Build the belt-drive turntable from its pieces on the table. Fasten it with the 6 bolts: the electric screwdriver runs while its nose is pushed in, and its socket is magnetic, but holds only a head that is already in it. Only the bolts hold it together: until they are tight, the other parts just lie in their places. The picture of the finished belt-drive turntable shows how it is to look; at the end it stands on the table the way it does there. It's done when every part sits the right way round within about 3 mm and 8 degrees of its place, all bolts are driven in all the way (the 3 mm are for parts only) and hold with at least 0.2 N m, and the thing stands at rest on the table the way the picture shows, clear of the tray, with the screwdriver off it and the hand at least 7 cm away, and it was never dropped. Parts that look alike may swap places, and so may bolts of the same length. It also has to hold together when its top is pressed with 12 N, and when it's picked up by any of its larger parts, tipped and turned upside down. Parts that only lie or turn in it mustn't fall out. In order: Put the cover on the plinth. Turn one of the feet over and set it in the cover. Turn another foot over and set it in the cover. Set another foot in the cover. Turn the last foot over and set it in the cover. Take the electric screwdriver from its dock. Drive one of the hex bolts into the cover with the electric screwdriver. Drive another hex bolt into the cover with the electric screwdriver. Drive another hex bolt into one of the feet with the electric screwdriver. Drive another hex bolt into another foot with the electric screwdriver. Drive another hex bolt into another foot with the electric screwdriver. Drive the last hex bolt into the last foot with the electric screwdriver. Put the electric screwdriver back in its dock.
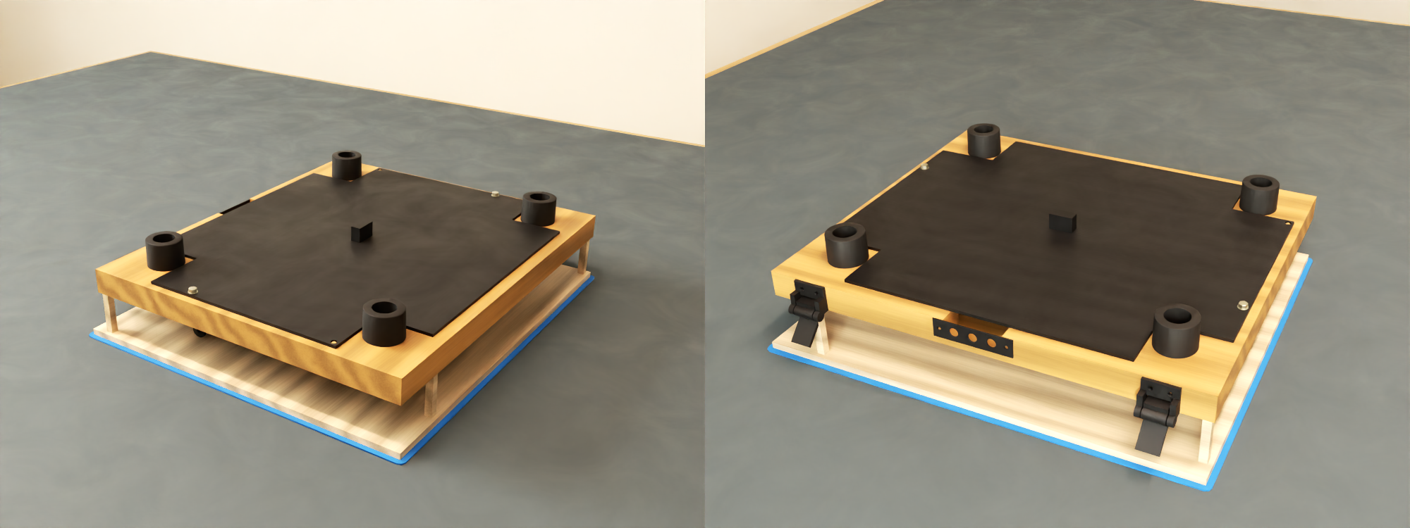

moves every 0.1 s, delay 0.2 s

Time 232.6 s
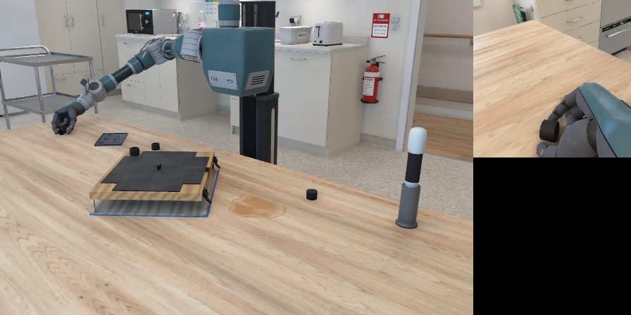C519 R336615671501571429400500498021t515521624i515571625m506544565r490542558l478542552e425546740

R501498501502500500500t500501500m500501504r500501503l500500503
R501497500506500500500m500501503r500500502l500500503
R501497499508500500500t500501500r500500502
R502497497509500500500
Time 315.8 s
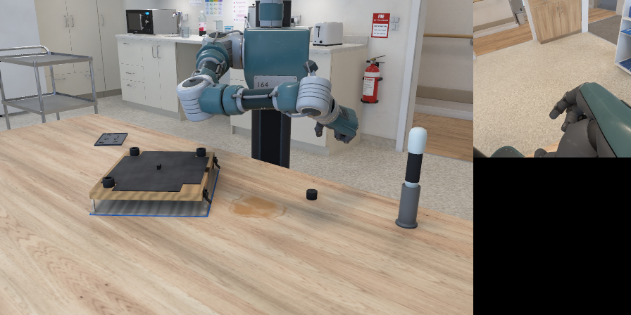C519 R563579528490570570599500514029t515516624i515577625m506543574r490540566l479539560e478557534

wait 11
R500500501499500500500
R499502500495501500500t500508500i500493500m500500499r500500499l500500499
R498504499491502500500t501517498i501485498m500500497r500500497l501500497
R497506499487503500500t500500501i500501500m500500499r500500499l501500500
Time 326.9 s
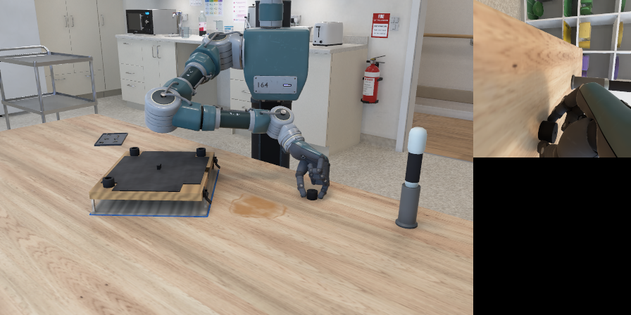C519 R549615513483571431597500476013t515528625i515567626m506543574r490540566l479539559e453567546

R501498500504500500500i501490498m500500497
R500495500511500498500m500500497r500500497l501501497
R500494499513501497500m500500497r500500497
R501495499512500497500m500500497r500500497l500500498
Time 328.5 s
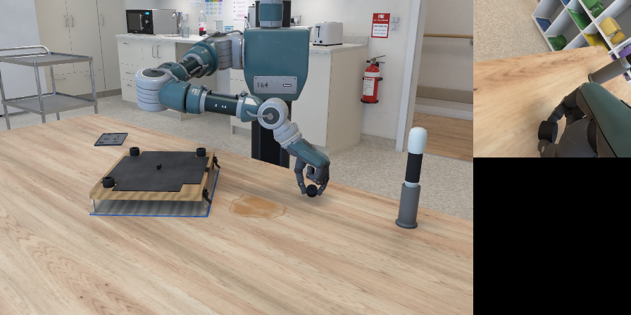C519 R549612512501600505597501476012t515528624i515566625m507545563r490543556l478542551e449552543

R501501497519500496500
R501501498519500496500
R501501499519500496500
R500502499519500496500
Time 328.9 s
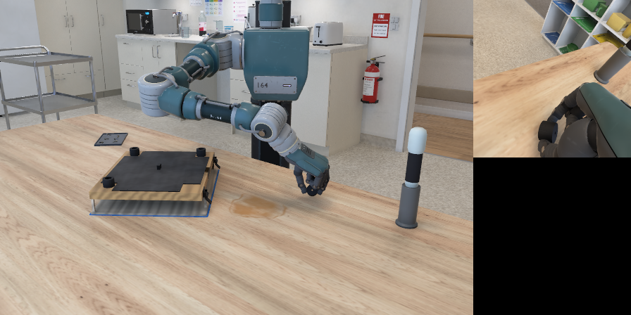C519 R549612512508594532597500476012t515528624i515566625m507545563r490543556l478542551e452558543

R500503497518500496500
R500504497518500497500
R500504498516500497500e517510498
R501503499514500497500
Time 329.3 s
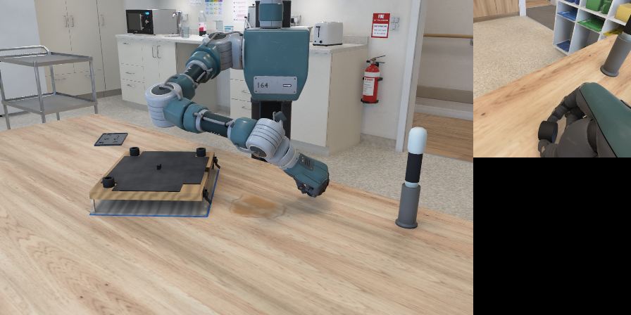C519 R549613511514582556597500476012t515528624i515566625m507545563r490543556l478542551e458565542

R501503500510500498500
R500503500506500499500t500509498
R500502500t500504499i500496499
Rt501500500i500501500
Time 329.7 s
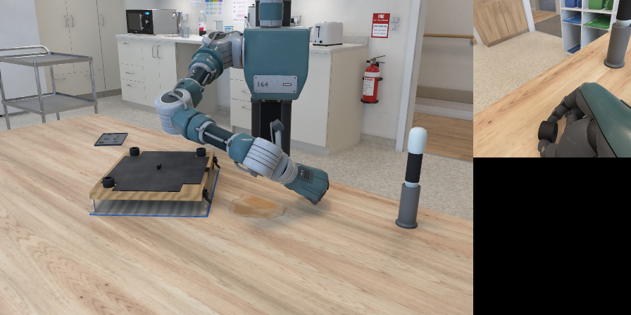C519 R549614511517572568597500476012t515528624i515566625m507545563r490543556l478542551e463568542

Rt500499500
Rt500498500i500501500
Rt500498500i500502500
Rt500497500i500503500
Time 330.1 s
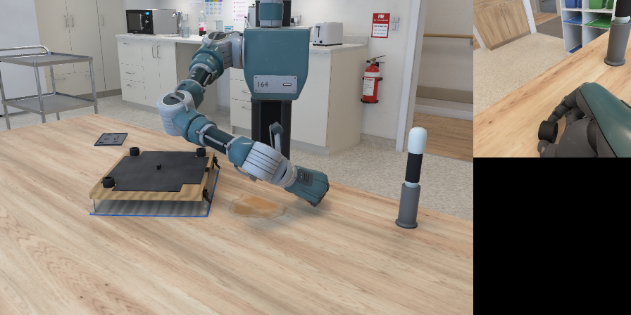C519 R549614511517571568597500476014t515527624i515568626m507545563r490543556l478542551e463568542

Rt500495500i500505500m500499505r500499502l500498502
Rm500499506r500498506l500498505
Rt500497500m500500506r500499504l501498505
Rm499500506r500497504l500500502
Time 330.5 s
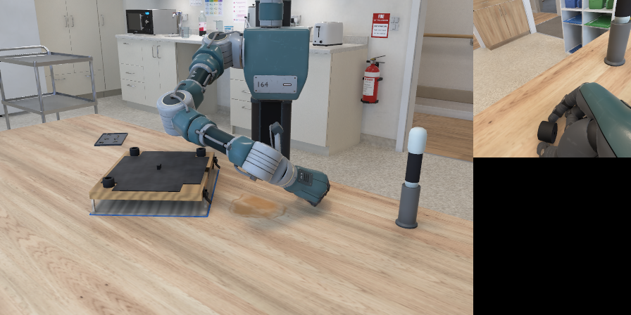C519 R549614511517571568597500476020t515523624i515572626m507544566r490542557l478540552e463568542

R501499501498500501500m499500505r500498504l500500502
R501498502494500501500m500500502
R501498502490500502500m500500502l501499503
R502498503486500503500r500501502l501500502
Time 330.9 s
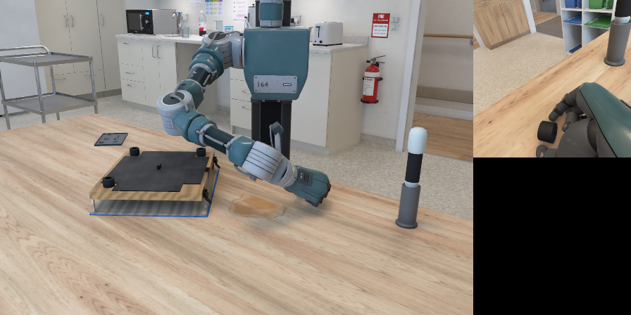C519 R549614511516573567597500476023t515521624i515574626m506544573r490539563l478539557e462567542

R502498503484500504500e486486499
R502498504483500504500l500500501
R501498504482500504500
R501498504482500504500
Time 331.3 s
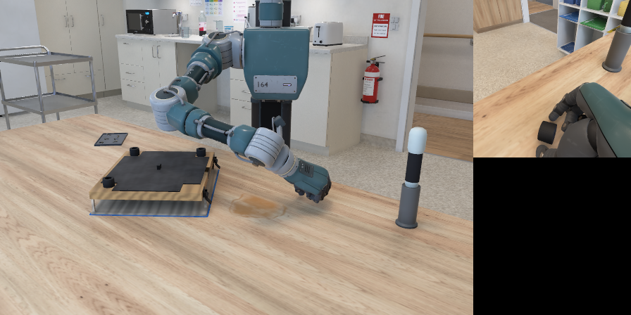C519 R549614511512585550597500476023t515521624i515574626m506543574r490540566l479539559e456562542

R501498504482500504500
R501498504482500504500
R501499504482500504500
R502500504482500504500e495483499
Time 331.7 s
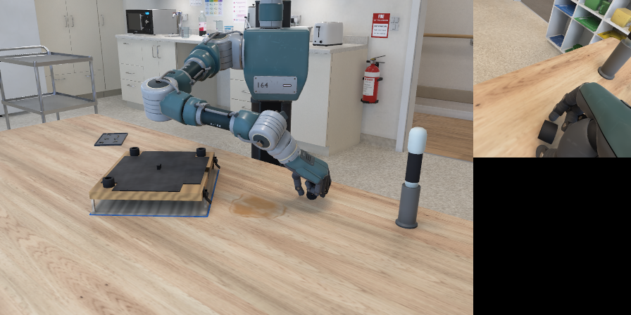C519 R549614512505597523597500476023t515521624i515574626m506543574r490540566l479539560e451556543

R502500504482500504500
R502500505482500504500
R501501505482500504500
R501500505482500504500
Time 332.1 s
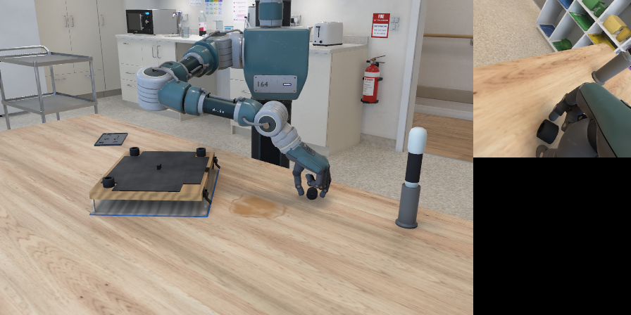C519 R549614512500600500597500476023t515521624i515574626m506543574r490540566l479539560e449550542

R501501505482500504500
R502501504482500504500
R502501503482500505500e504509500
R502501503482500505500
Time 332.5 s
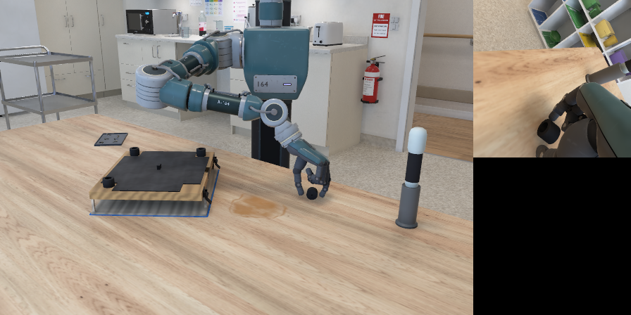C519 R549614513493595471597500476023t515521624i515574626m506543574r490540566l479539560e449552543

R502502504482500504500
R502502504482500504500
R502501503483500504500
R501501502484500504500
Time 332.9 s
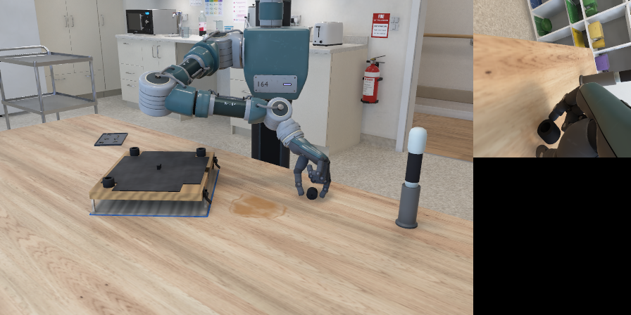C519 R549614513487584448597500476023t515521624i515574626m506543574r490540566l479539560e451558544

R501502502487500503500e505509500
R502502502491500502500
R501501501494500501500
hold
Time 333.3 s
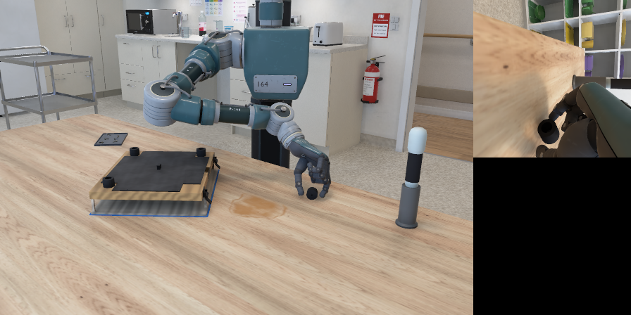C519 R549614513483572433597500475023t515521624i515574626m506543574r490540566l479539560e453563544

hold
hold
hold
hold
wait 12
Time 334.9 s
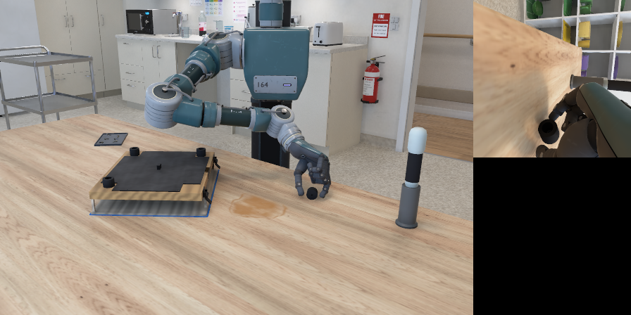C519 R549614513483570431597500475023t515521624i515574626m506543574r490540566l479539560e453563544

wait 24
R502499501
R502499503500499501500
Rt500504500i500494500
R501500502500499500500t500510500i500489500
Rt500503500i500496499
Rt501507499i501492498m500500498r500500498l500501498
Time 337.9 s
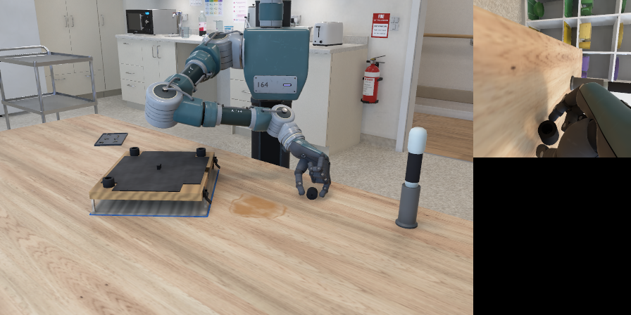C519 R550614514483570431597500476016t515525624i515568626m506543574r490540566l479539560e453563544

Rt501510498i501490497m500500497r500500497l501500497
Ri501491498m500500497r500500497l501500497
Rm500500497r500500497l501501497
Rm500500497r500500497l500500498
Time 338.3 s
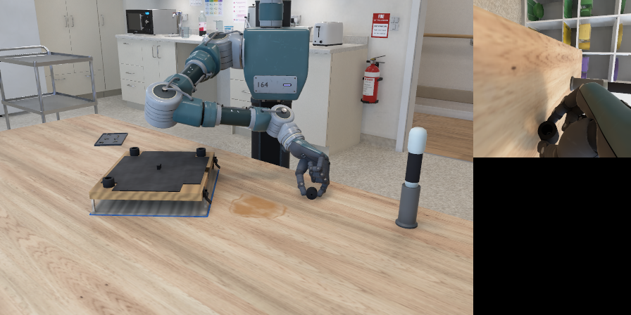C519 R550614514483571431597500477012t515527624i515565625m506544571r490540563l479539557e453563544

Rm500500497r500500497l500500498
Rm500500497r500500497l500500498
Rm500500497l500501498
Rm500500497r500501498l500501498
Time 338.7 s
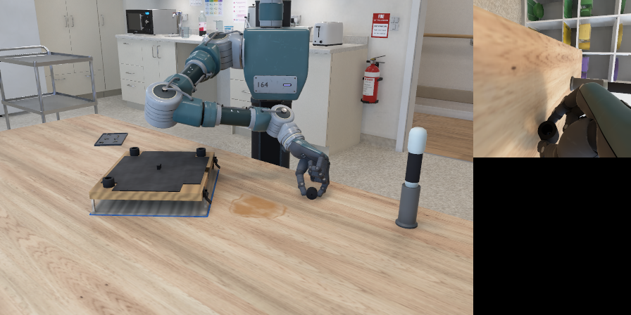C519 R550614514483571431597500477012t515527624i515565625m506544567r490540559l479540554e453563544

Rm500500497r500501498
Rl500501499
Rm500501498r499501499l500501499
hold
Rm500501499r500501499
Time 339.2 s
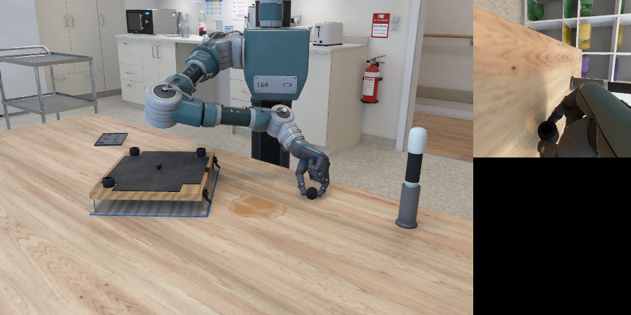C519 R550614514483571431597500477013t515527624i515565625m506545563r490542556l478541551e453563544

Rr500501499
hold
Rr500501499
hold
R500495501
R499488501501500500500
R494483499504501498500
R487480496507503496500
R479480494511504495500
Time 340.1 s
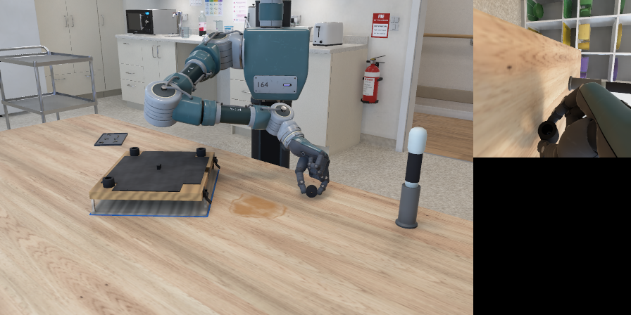C519 R548610514484572433597500476013t515527624i515565625m506545563r490543556l478541551e451560544

R473481492514504493500
R470482491516504492500
R469484492516505492500e466472519
R470486491516505492500t500510497
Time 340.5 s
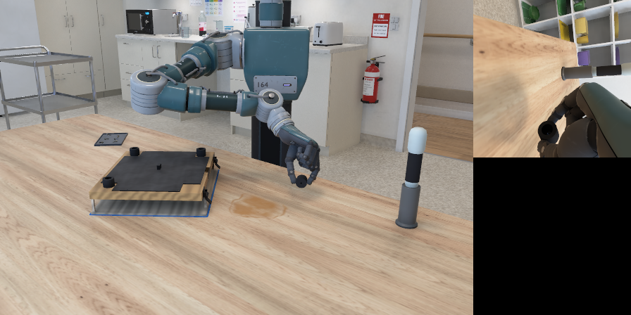C519 R537603511489585449595495470013t515527624i515565625m506545563r490543556l478541551e438551550

R471488491516505492500
R470489491516505492500
R469488491516505492500t501509498
R470487491516505492500
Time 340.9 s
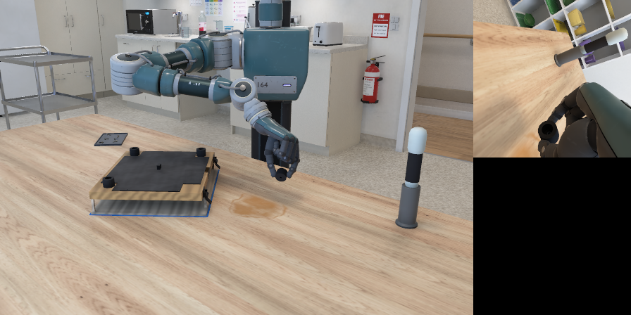C519 R526598509496594468592491463012t515528624i515566625m506545563r490543556l478541551e427541559

R471488492516505492500
R471488493517505492500
R470487492517505492500
R469488492516504492500
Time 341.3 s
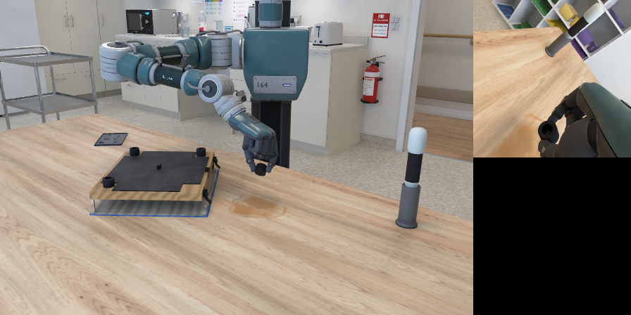C519 R511593506508599493587489453012t515528624i515566625m506545563r490543556l478541551e420536567

R469490492516504491500
R469491492516505491500e495504508
R469492492517505492500
R470495491516504492500
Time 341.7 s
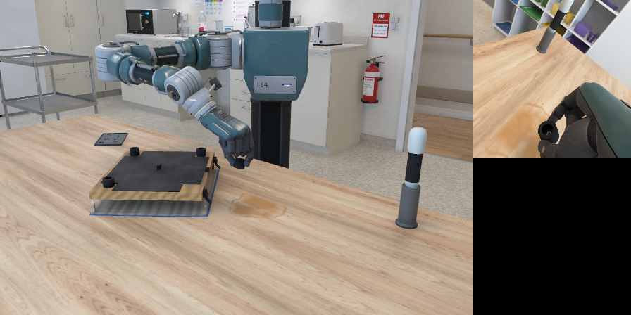C519 R499589503520597512583490446012t515528624i515566625m506545563r490543556l478541551e417538572

R471500492516504492500
R470506493516505492500
R470513494516505492500
R472517494515504493500
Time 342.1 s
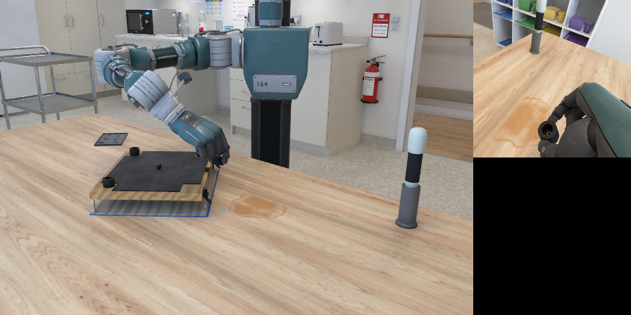C519 R486587501534588533578493438012t515528624i515566625m506545563r490543556l478541551e417542572

R474517494514504494500
R479514495511503495500
R486511497508502496500e506506492
R493507499505501498500
